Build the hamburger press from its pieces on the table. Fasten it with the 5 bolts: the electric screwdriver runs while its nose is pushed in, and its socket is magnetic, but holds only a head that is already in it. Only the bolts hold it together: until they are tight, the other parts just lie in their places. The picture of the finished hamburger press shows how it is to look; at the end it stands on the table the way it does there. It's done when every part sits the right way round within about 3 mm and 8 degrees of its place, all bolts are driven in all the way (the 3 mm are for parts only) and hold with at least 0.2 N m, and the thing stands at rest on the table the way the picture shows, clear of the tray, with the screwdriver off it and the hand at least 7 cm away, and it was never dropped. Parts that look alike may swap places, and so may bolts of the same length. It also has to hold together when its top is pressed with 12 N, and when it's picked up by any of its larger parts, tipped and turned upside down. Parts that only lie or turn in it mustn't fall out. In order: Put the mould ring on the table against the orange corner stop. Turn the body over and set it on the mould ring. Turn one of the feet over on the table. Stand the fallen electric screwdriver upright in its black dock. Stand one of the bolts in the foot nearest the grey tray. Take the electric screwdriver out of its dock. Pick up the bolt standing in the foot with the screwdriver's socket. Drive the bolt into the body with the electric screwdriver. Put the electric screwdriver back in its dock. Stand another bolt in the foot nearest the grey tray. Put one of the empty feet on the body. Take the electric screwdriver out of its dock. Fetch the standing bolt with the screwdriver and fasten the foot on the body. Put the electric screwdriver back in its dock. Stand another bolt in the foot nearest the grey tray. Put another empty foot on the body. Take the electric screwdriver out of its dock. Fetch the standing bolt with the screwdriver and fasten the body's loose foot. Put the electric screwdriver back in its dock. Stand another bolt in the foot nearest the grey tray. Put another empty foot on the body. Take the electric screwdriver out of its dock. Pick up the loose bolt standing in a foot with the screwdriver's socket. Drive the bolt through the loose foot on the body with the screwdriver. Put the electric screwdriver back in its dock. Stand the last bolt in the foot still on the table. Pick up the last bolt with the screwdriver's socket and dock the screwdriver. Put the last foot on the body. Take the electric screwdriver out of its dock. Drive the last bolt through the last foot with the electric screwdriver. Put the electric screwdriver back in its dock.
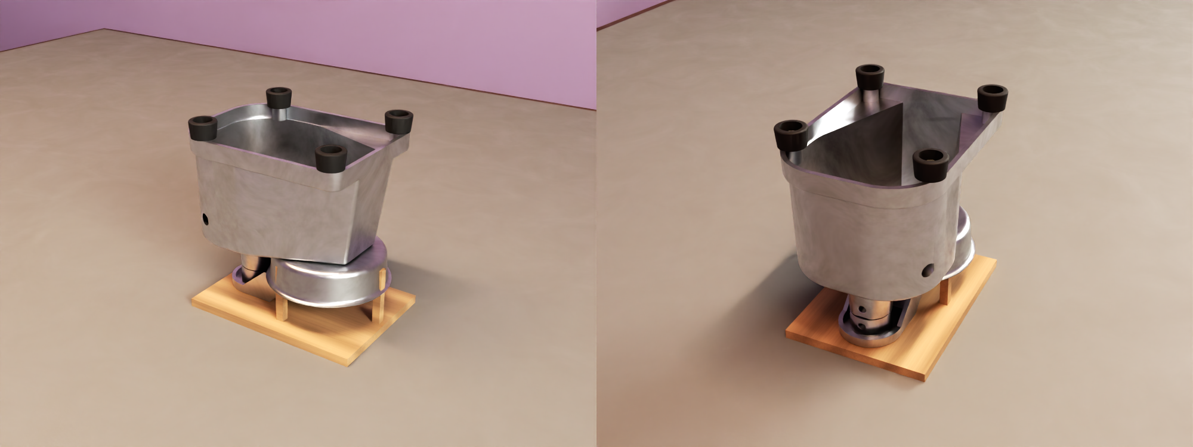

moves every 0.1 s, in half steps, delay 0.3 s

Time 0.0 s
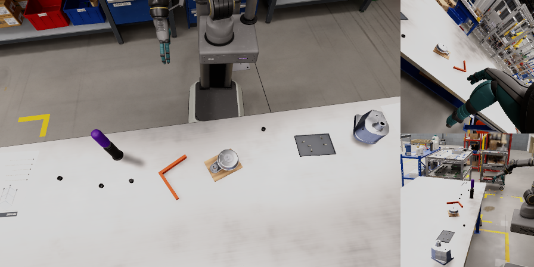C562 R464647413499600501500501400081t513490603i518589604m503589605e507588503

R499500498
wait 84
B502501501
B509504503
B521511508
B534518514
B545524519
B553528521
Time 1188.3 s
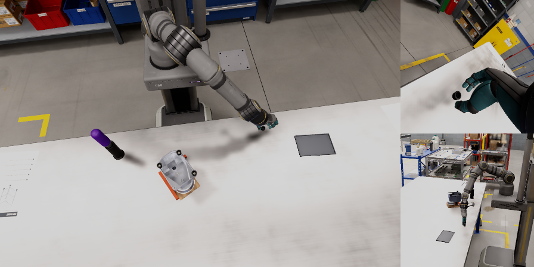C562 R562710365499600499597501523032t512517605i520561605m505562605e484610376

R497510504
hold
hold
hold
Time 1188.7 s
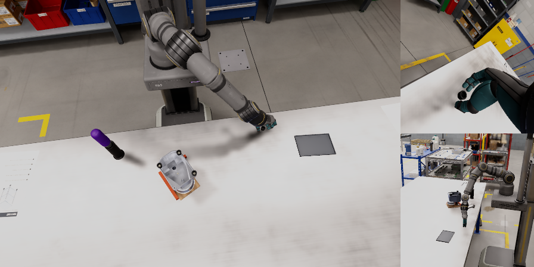C562 R562714366499600499597501523032t512517605i520561605m505562605e484612375

Rt500506500i500495500m500496500
Rm500495500
Rt500506500m500495500
R497502499500500500500t500506500i500494500m500495500
Ri500493500m500495500
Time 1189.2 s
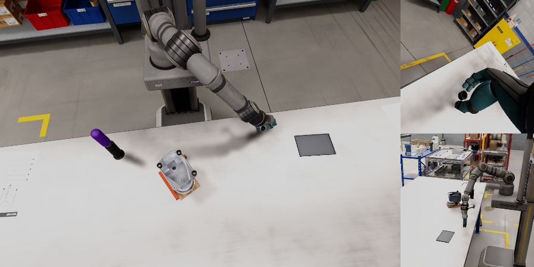C562 R562714366499600499597501523031t512517605i520561605m505561605e484612375

Rt500505500i500493499m500495500
Rt500505500i500491499m500495500
Rt500501500i500491499m500497500
Ri500493500m500500499
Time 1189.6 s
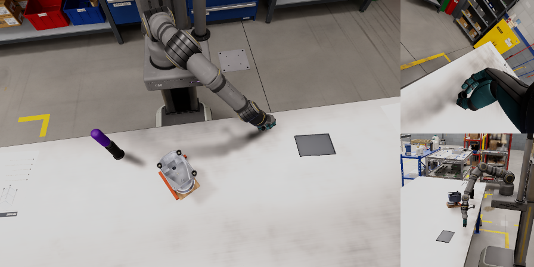C562 R563714366499600499597501523019t512524605i520558606m505555605e484612375

Rt500504499i500499499m500498499
hold
Rt501506499m500497500
Ri499499500
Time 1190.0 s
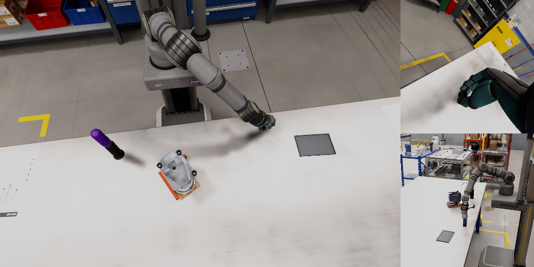C562 R562714366499600499597501523013t512526605i520551606m505552606e484612375

hold
hold
Ri500498499
hold
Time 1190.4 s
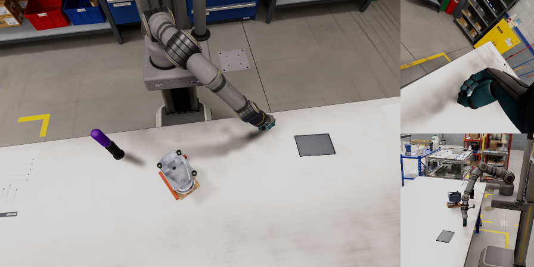C562 R562714366499600499597501523013t512527605i520552605m506552606e484612375

hold
R498500501
R498496501
R498490501
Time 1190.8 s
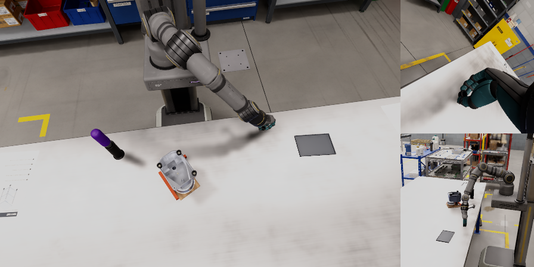C562 R562714366499600499597501523012t512527605i520551605m506552606e484612375

R498486501
R497482499
R498478496
R492466486500502500500
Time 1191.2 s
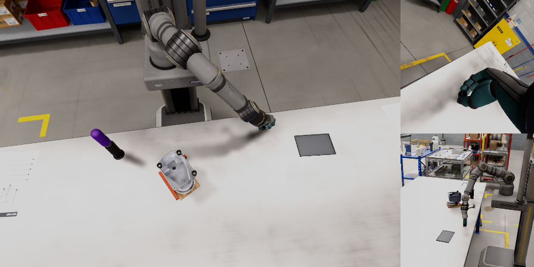C562 R562714366499600499597501523012t513527605i520552605m506552606e484612375

R486454469500504500500e489466508
R470444441500508500500
R457440416500512500500
R445442398500514500500
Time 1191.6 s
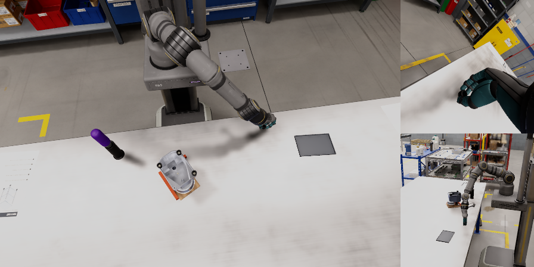C562 R562710365499600499597501523012t513527605i520552605m506552606e483610376

R437448393500516500500
R432456391500516500500
R429464393500516500500
R424466393500516500500
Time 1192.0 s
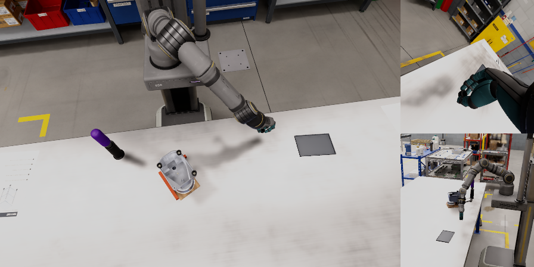C562 R557702355499600499598501518012t513527605i520552605m506552606e479604376

R423468396500516500500
R420468398500518500500
R415468398500518500500
R408468402500518500500
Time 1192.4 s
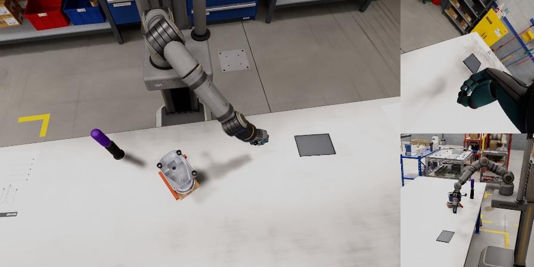C562 R546695337499600499600501509012t513527605i520552605m506552606e472603375

R404470406500516500500
R401472413500516500500
R397474415500516500500
R393474419500516500500
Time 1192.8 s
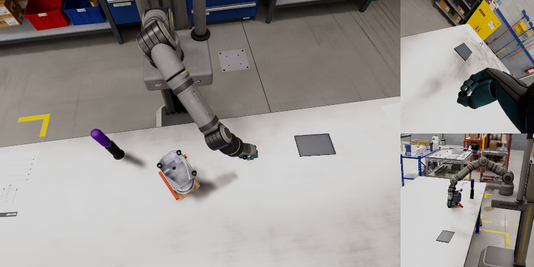C562 R533690321499600499600501499012t513527605i520552605m506552606e466604373

R390474423500516500500
R387474429500516500500
R385474435500516500500
R384472440498516501500
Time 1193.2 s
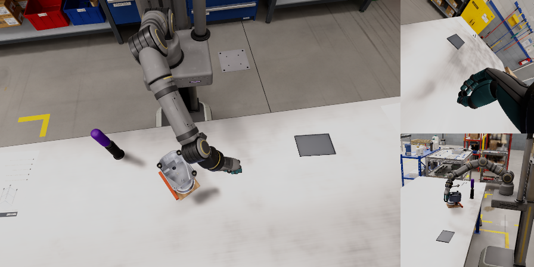C562 R517686308499600500600501491012t513527605i520552605m506552606e460606372

R383472447498516501500
R379472454498516501500
R380474463500514500500t500505499
R386480475500512500500
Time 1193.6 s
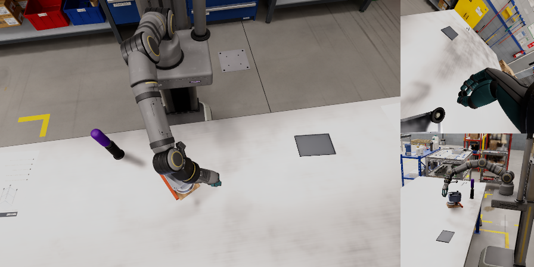C562 R498682297499600500598501482012t513527605i520552605m506552606e454609371

R401486490500510500500
R428494509
R455500522m500497498
R477502521
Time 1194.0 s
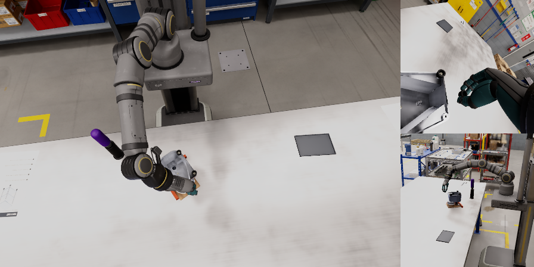C562 R480678290499600499597501474012t513527605i520552605m506552606e448612370

hold
hold
hold
hold
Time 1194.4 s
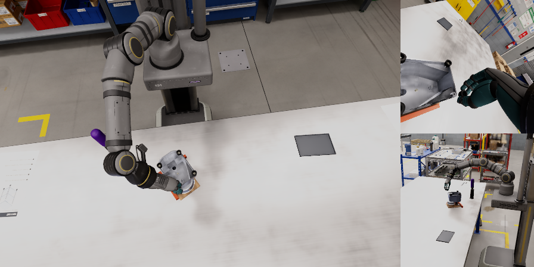C562 R470678292499600499596501471012t513527605i520552605m506552605e443608373

hold
hold
hold
hold
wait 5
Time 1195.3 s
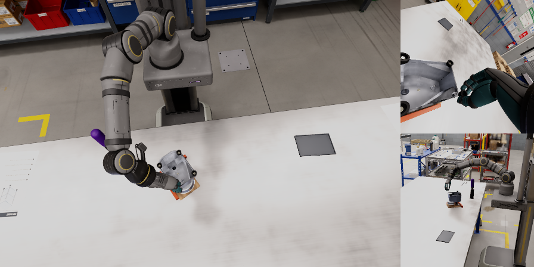C562 R470678293498600499596501471012t513527605i520552605m506552605e443608373

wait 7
Rm500497500
hold
hold
hold
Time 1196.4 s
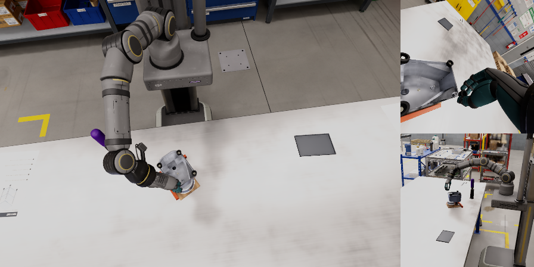C562 R470678293498600499596501471012t513527605i520552605m506552605e443608373

hold
hold
hold
hold
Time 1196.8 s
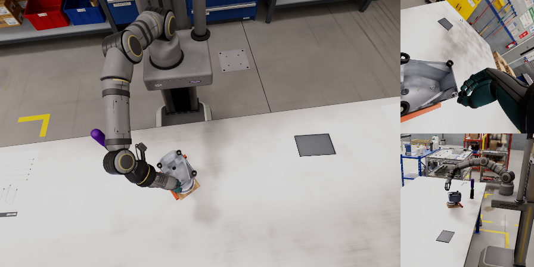C562 R470678293498600499596501471012t513527605i520552605m506552606e443608373

hold
Rm499497498
hold
hold
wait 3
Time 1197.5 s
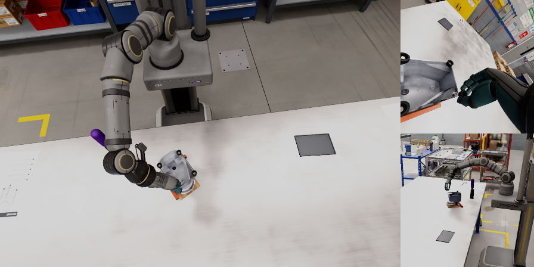C562 R470678293498600499596501471012t513527605i520552605m505551605e443608373

hold
hold
hold
hold
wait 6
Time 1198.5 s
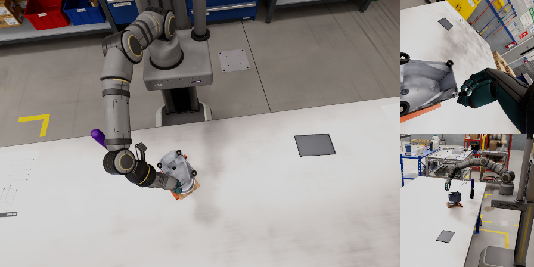C562 R470678293498600499596501471012t513527605i520552605m505551605e443608373

hold
R501502502
R502504504
R505510504
R508514507
R508518507
R506518506t499505499
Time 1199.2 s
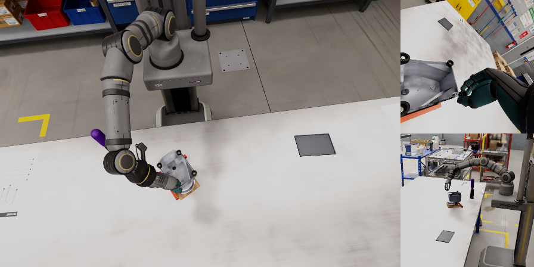C562 R470678293498600499596501471012t513527605i520552605m505551605e442608373

R501516502
R498514501
R497510499
hold
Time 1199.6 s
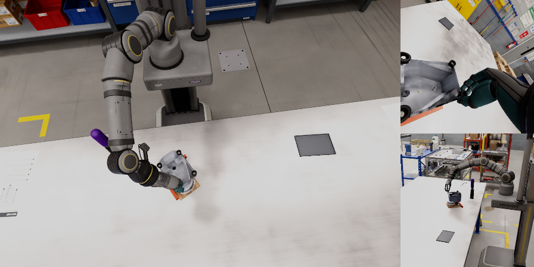C562 R471680294498600499596501471012t513527605i520552605m505551605e442608373

hold
hold
Rt501505498
hold
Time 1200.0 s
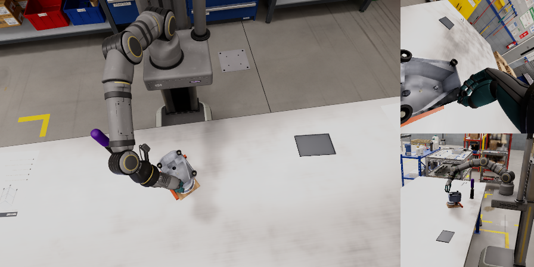C562 R471682294499600499596501471012t512527605i520551605m505552605e442609373

hold
hold
hold
Rt500503500i500499500m500499500
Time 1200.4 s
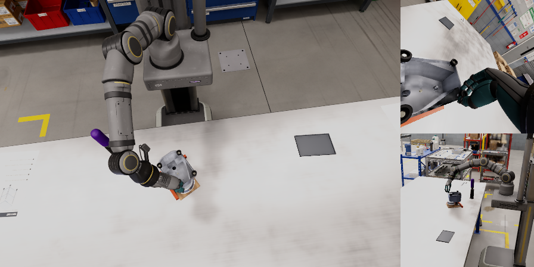C562 R471682294499600499596501471011t513527605i520551605m505552605e442609373

Rt500501500i500499500m500499500
Rt500499500i500501500m500501500
Rt500499500i500502500m500502500
Rt500498500i500503500m500503500
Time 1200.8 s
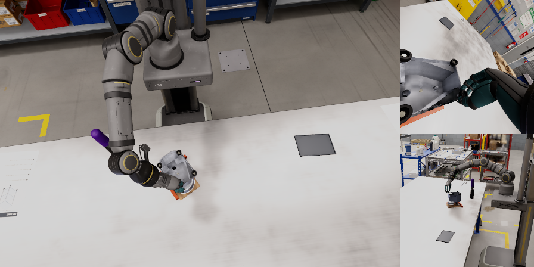C562 R471682294499600499596501471012t513527605i520551605m505552605e442609373

Rt500497500i500504500m500503500
Rt500492500i500510501m500507500
Ri500512501
Ri500512501
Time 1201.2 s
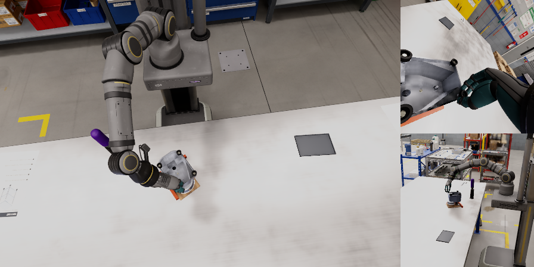C562 R471682294499600499596501471015t512526605i520552605m505554606e442609373

Ri500511500
hold
Ri500499500
R500496500i500495501
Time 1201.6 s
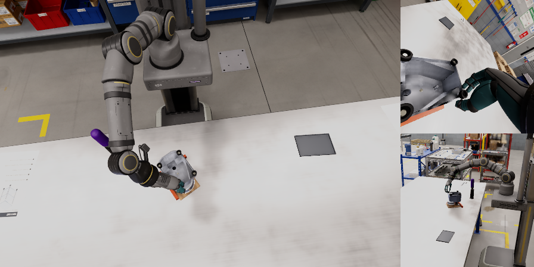C562 R471682294499600499596501471029t512518605i520560605m505560606e442609373

R500486500
R499476498i500497500
R499466498
R498464496
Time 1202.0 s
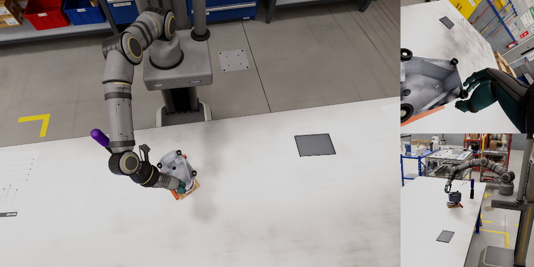C562 R471683294498600499596501471032t512518605i520564605m505560606e442609373

R500466496
R498474496
R498484496
hold
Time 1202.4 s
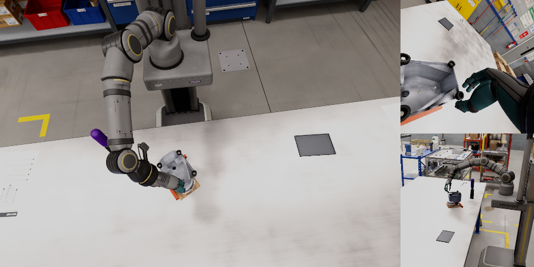C562 R471678294498600499596501471031t512518605i520561605m505560606e443607373

hold
hold
hold
hold
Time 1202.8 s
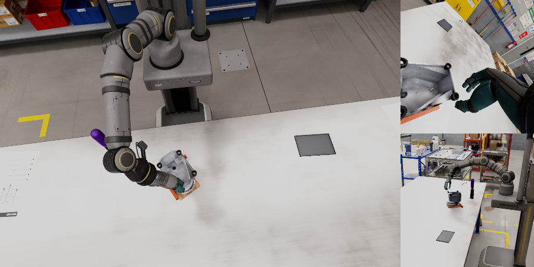C562 R471675293498600499596501471031t512518605i520561605m505560606e443606373

hold
hold
hold
hold
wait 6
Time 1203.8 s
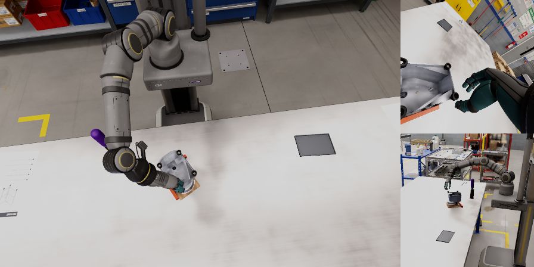C562 R471675293498600499596501471031t512518605i520561605m505560606e443606373

hold
hold
hold
hold
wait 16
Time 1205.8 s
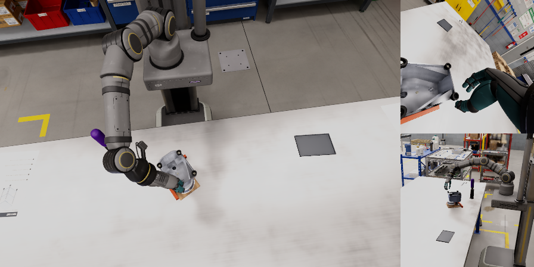C562 R471675293498600499596501471031t512518605i520561605m505560606e443606373

hold
hold
hold
hold
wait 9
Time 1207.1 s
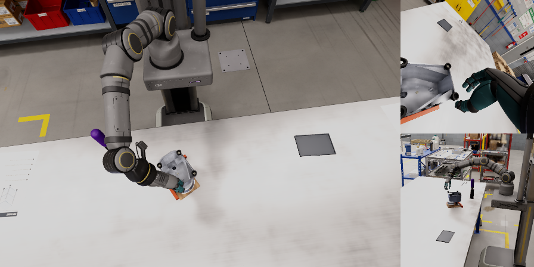C562 R471675293498600499596501471031t512518605i520561605m505560606e443606373

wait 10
Rt500496500i500505501m500503500
Rt500487501i499515502m500511501
Rt500478500i498521501m499521501
Rt501476498i498520498m499525499
Ri498514497m499519499
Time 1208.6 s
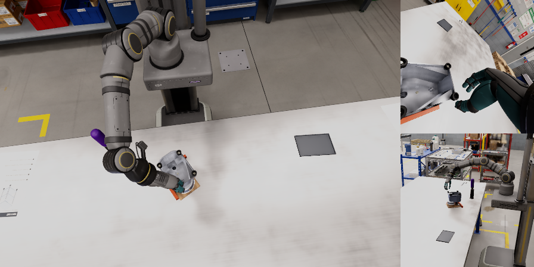C562 R471675293498600499596501471032t512517605i520562606m505561606e443606373

hold
Ri500504499m499504499
hold
hold
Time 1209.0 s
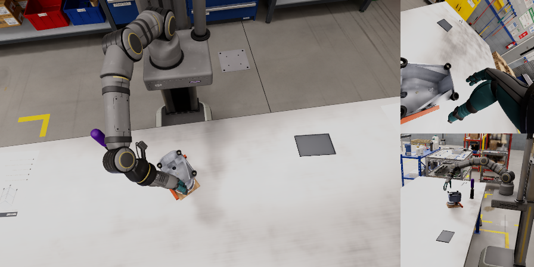C562 R471675293498600499596501471080t513493604i518585605m504586606e443606373

hold
hold
hold
hold
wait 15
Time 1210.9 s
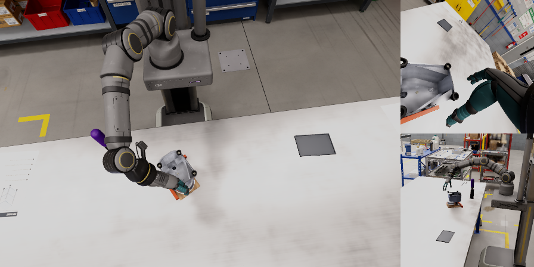C562 R471675293498600499596501471081t513490603i518589604m503590605e443606373

hold
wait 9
R499494503
R495474507502502499500e505482509
R489450517504504498500t500507501i500497501m500496500
